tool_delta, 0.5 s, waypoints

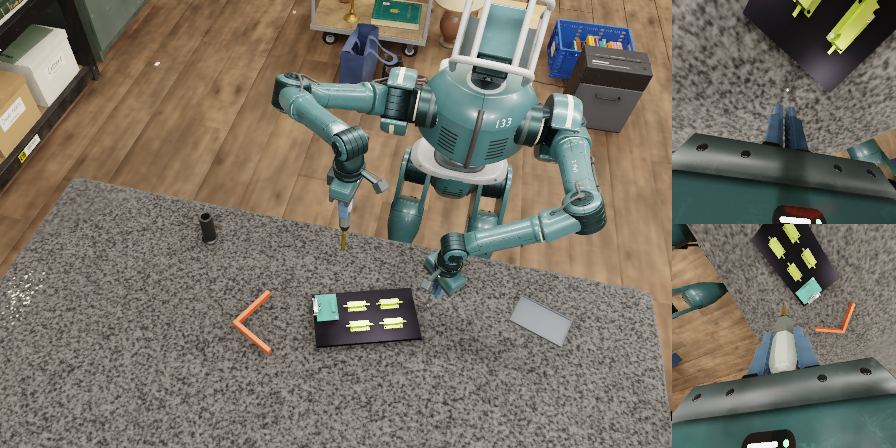R 56 1009 842, 1 100 0, -38 1 -93, 27. L 315 1294 789, -2 100 1, -52 -2 85, 5. Base. Camera 1359, 3 79 62, 100 -3 0

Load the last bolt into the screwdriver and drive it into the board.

R501500500500500500473 L500500507500500500502 B500500500
